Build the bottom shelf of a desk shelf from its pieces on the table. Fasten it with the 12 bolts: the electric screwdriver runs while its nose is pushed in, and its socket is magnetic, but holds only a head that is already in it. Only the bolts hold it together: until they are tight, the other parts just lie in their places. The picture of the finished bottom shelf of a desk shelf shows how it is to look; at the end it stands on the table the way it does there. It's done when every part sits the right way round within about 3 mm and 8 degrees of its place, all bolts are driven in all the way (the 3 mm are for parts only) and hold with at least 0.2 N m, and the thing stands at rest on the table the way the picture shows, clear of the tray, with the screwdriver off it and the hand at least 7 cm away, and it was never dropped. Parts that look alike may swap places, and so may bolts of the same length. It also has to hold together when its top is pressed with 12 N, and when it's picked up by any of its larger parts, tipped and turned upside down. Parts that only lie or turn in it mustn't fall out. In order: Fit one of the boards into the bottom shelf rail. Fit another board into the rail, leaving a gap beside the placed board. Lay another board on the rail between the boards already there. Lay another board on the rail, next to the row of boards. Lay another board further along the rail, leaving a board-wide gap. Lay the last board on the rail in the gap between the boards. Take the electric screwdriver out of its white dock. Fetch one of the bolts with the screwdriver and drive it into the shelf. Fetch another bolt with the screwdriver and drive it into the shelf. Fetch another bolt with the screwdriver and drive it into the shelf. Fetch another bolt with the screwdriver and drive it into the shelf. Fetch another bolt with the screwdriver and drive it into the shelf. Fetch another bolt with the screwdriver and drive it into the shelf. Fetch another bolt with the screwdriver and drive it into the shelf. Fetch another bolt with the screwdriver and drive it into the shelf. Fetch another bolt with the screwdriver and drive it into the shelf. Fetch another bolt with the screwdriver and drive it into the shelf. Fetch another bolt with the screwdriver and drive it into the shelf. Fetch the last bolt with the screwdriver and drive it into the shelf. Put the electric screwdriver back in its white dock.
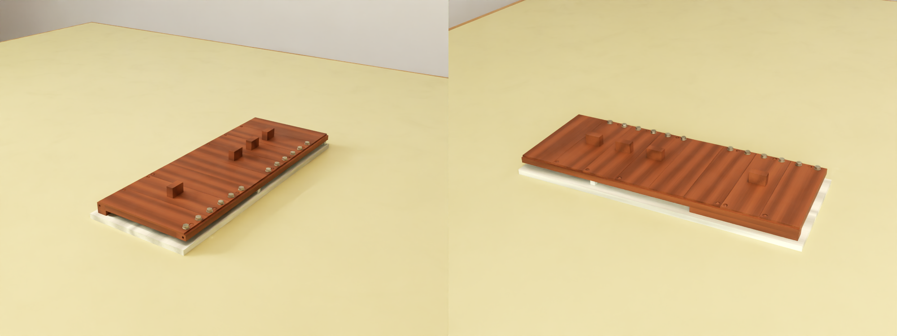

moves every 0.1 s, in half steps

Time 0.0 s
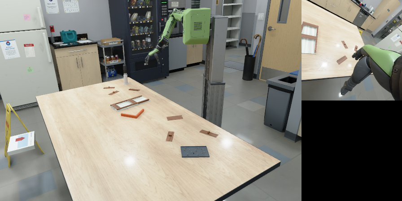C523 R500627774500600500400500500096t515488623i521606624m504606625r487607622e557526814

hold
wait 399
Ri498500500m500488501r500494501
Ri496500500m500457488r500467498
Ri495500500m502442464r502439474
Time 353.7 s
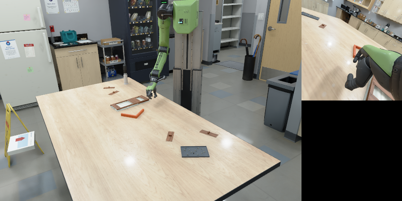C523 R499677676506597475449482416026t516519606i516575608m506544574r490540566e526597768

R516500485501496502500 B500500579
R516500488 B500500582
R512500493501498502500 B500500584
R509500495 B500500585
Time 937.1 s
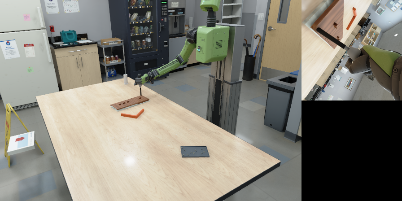C523 R455653722400506502498504400000t535563603i520536570m505536569r490532563e567620767

Rm500510487
hold
Rm501510487
Rr500511490
hold
Ri502507487
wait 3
R500504500
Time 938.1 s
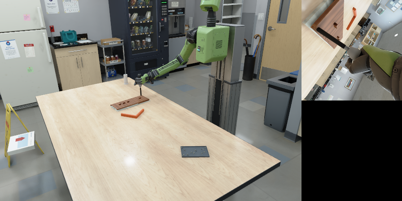C523 R455653722400506502498504400000t535563603i520536570m506535569r491532563e567619767

R500500500498498501500
R502498499
R502496496501498502500
R507496489508498507500
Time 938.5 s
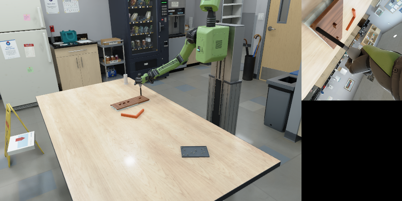C523 R455652722400506500500505400000t535563603i520536570m506535569r491532563e567619768

R512496480516498511500
R516496475521500514500
R518496471524500514500i501507487
R518498471524500514500r498512491
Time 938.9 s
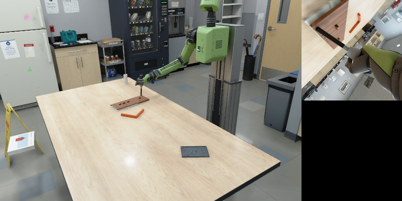C523 R459651716400496500499520402000t535563603i520536570m506535569r491532563e570620767

R518500471524500514500
R518502471524502514500
R518502474525502516500
R516504475522502516500
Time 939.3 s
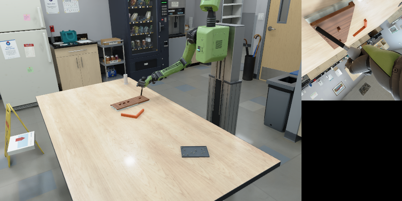C523 R462651710401484499495537407000t535563603i520536570m506535569r490532563e574625763

R514504479520502512500m499510488
R509498488512500506500
R502492496
R496488501
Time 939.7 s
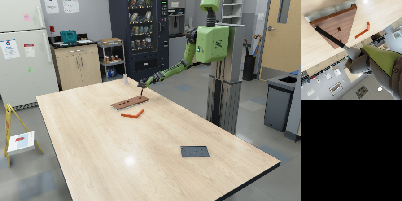C523 R464651708402480499492543410000t535563603i520536570m505535569r490532563e576627760

R491486502i501508487m500510488r499511490
R493490501500500500500
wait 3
Rr500512491
hold
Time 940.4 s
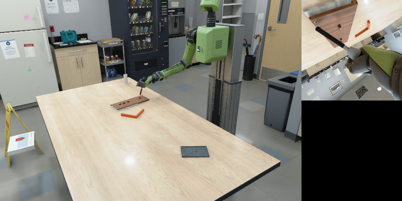C523 R462649708402479499492543410000t535563603i520536570m505535569r491532563e575627761

hold
hold
Rm501510488
hold
hold
Rm500510488
Rr498511491
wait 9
Rm499510488
hold
Rr499512491
Ri501508488
Rm500510488
hold
Rr500511490
hold
hold
hold
hold
hold
hold
hold
Rr499512491
Rm501510488
hold
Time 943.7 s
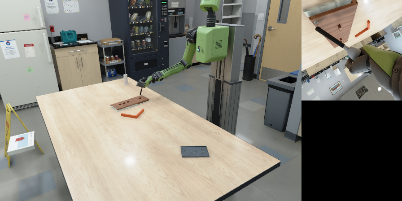C523 R462649708402479499492543410000t535563603i520536570m506536569r491532563e575627761

hold
hold
Rr498511490
Rm500510488
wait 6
Ri502507487m499510488
hold
Rr499512491
hold
hold
hold
hold
Ri501508487m500510488
hold
Rr500511490
hold
hold
hold
hold
Rm501510488
Rr499512491
hold
hold
hold
Rm500510487
Rr498511490
hold
hold
Rm499510488
hold
hold
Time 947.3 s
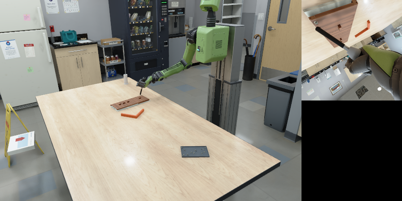C523 R462649708402479499492543410000t535563603i520536570m505535569r491532563e575627761

hold
Ri501508487
hold
Rm500510488r499512491
hold
hold
hold
hold
hold
hold
Rm501510488
Rr500512491
hold
hold
hold
hold
Rr499511490
Rm500510488
hold
Rm499510488
Rr498512491
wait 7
Rr499511490
hold
Rm501510488
hold
hold
hold
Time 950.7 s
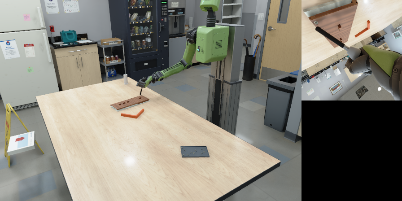C523 R462649708402479499492543410000t535563603i520536570m506536569r491532563e575627761

hold
hold
hold
Rm500510488
hold
hold
hold
Rr500512491
hold
Rm499510488
hold
hold
hold
Rr499511490
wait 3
Rr498512491
Rm500510487
R499496508504496502500
R498494520509494505500
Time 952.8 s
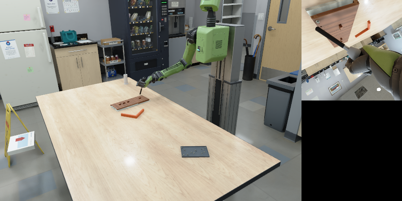C523 R462649709402478498492544410000t535563603i520536570m505535569r490532563e574626761

R495494532516490511500
R493494543519488515500
R494496551522486516500m501510488
R495496555524486514500
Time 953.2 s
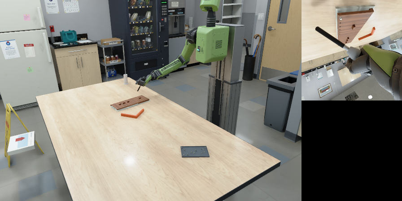C523 R461648718406469484496556417000t535563603i520536570m506535569r490532563e571619768

R496494556523486513500r499511490
R497492558523486513500
R497492561523486513500
R497490561523486513500
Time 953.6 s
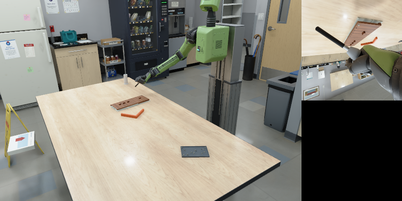C523 R460646730412464468498569428000t535563603i520536570m506535569r491532563e567610775

R498488552519488511500i502508488
R501490540515490509500m500510488
R502494522509496505500
R501496507
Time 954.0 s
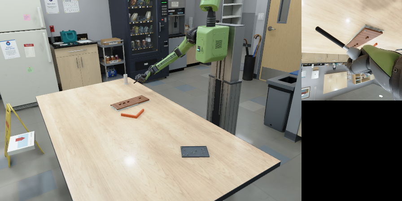C523 R461645737416462460498575434000t535563603i520536570m506535569r491532563e564604779

Rr500512491
hold
hold
Ri501508487m499510488
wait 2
R500498497r498511491 B500500504
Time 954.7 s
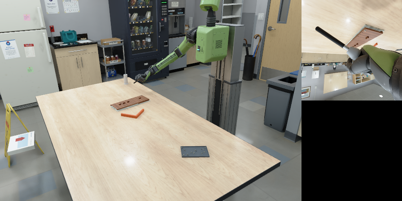C523 R461645737416462460498575434000t535563603i520536570m505536569r491532563e564604779

R500494490500498500500 B500500511
R501490479 B500500519
R501488472502498499500 B500500526
R502486470502498499500 B500500532
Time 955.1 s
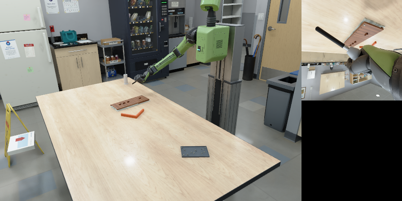C523 R458643726419462456501575434000t535563603i520536570m505536569r491532563e559604776

R504486472502496499500 B500500538
R505486474m500510487 B500500544
R506486475 B500500550
R507486477500498500500r499511490 B500500556
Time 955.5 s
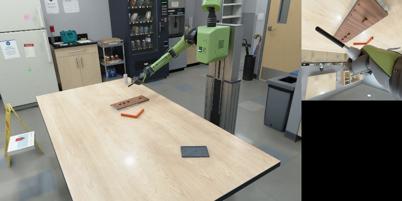C523 R455641704425462446509575435000t535563603i520536570m505536569r491532563e547603769

R510486477500496500500 B500500562
R508488478 B500500567
R508488481502498499500 B500500570
R509490485502498499500i501508487m501510488 B500500574
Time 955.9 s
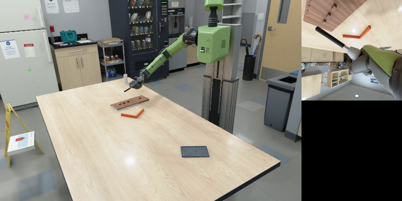C523 R455638666439462430524575438000t535563603i520536570m505535569r491532563e531602755

R510490487502496499500 B500500578
R510490487 B500500582
R510490490500498500500 B500500583
R508492494 B500500585
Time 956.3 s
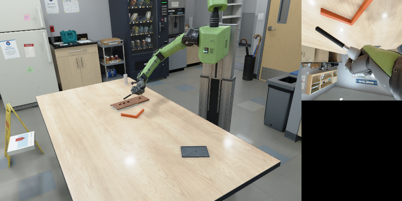C523 R465637627459462417538575446000t535563603i520536570m506535569r491532563e514602733

R508492494r500512491 B500500587
R506494495502498499500m500510488 B500500588
R505496496 B500500588
B500500588
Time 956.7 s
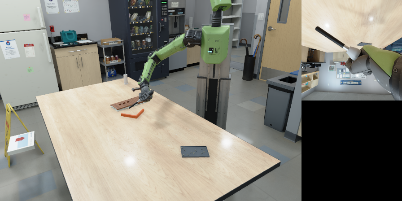C523 R483636590482462409551575458000t535563603i520536570m506535569r491532563e503601706

B500500587
B500500585
R498500501r499512491 B500500584
R497502502m499510488 B500500582
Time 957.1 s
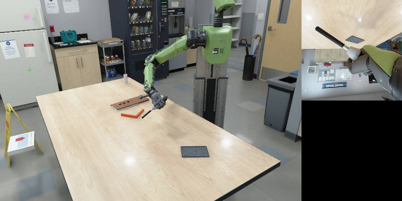C523 R509636560505462408560575472000t535563603i520536570m506536569r491532563e499601677

R494502502500502500500r498511491 B500500577
R491504502 B500500574
R488504501 B500500570
R488506501501502502500 B500500566
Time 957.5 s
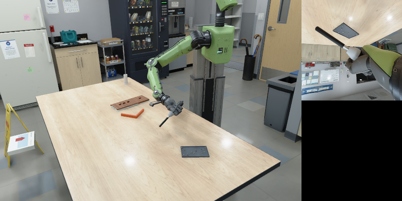C523 R535637539524462411565575485000t535563603i520536570m505535569r491532563e502602652

R487506500m500510488 B500500561
R484508499503502500500 B500500555
R482510499502502499500 B500500549
R480510498500504500500 B500500543
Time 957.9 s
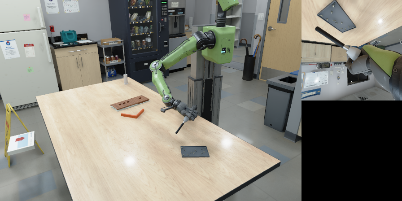C523 R555639527537462415566575495000t535563603i520536569m505535569r491532563e508602633

R479510499 B500500537
R479510499501502502500 B500500531
R476510498501502502500 B500500524
R475510497501504502500 B500500517
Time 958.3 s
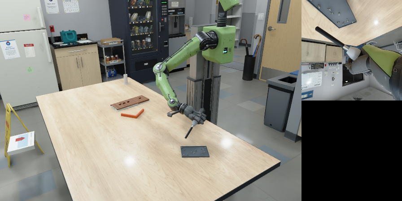C523 R565641521544462418566575500000t535563603i520536569m505536569r491532563e513603623

R473512498 B500500510
R472512499
R473510498502502499500m501510488
R479506499
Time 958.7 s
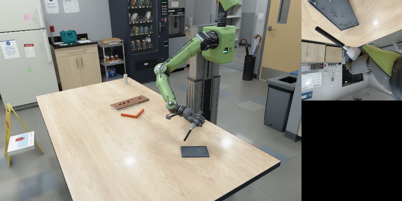C523 R563644520544462419566575501000t535563603i520536569m505535569r491532563e515604622

R487504500501502502500r500511491
Rm500510488
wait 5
Rr499511491
hold
hold
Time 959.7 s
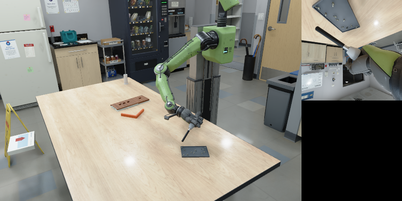C523 R560645520543462418566575500000t535563603i520536569m506536569r491532563e515604622

R500504500
R500520500e500520500
R500536500r498511491e500538500
R502550499m499510488e499550498
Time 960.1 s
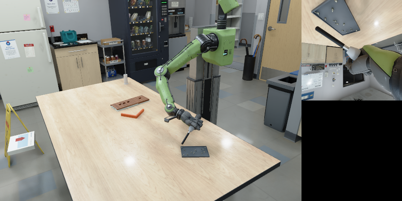C523 R560650520543462418566575500000t535563603i520536569m506536569r491532563e515608622

R502552499e499554498
R502548499e498550497
R502536499e496538495
R502518499
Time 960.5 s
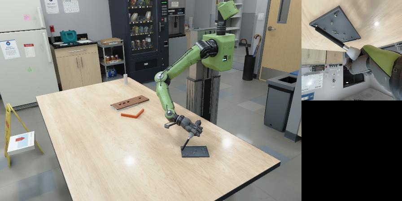C523 R560659520543462418566575500000t535563603i520536569m505535569r490532563e515618622

hold
Rm500510488
hold
hold
Rr500511490
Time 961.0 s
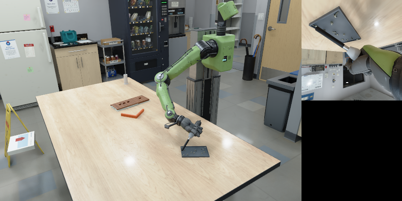C523 R560659520543462418566575500000t535563603i520536569m505535569r490532563e515619622

hold
hold
hold
Rm501510489
Rr499512491
hold
hold
hold
Rm500510488
hold
hold
hold
hold
Rm499510488
Rr498511491
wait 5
Rm500510488
hold
Rr499512491
hold
hold
